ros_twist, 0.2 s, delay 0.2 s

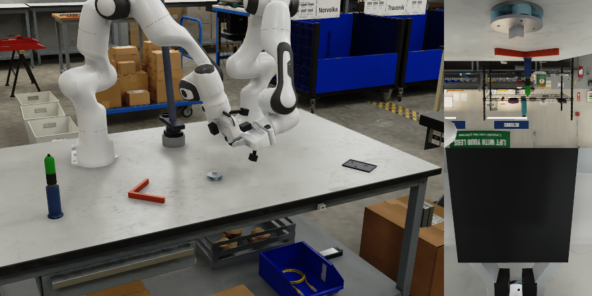R 421 51 149, 0 34 -94, 100 0 0, 6. L 419 73 128, 0 -96 -27, 100 0 0, 10. Camera 1992 -768 749, -84 42 -34, 45 89 1

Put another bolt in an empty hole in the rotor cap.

right_twist: {linear: {x: -0.004, y: -0.012, z: -0.011}, angular: {x: 0.00, y: 0.00, z: -0.04}}
right_gripper: {position: 0.000}
left_twist: {linear: {x: 0.042, y: 0.204, z: 0.013}, angular: {x: 0.31, y: -0.10, z: -0.04}}
left_gripper: {position: 0.013}
